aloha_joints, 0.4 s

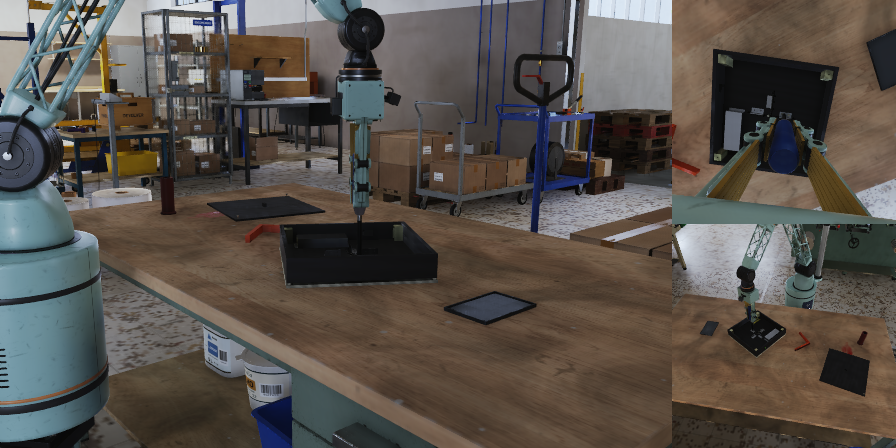R joints 70 27 113 2 40 2, 262 -634 168, 2 0 -100, -96 -28 -2, 31. Torso joints 5. Base. Camera -1141 -808 419, 96 15 -22, 16 -99 0
[1.229, 0.464, 1.967, 0.027, 0.700, 0.037, 0.17, 0.005, 0.000, 0.000, 0.000]

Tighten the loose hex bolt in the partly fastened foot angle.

[1.243, 0.462, 1.964, 0.017, 0.706, 0.031, 0.12, 0.005, 0.000, 0.000, 0.000]
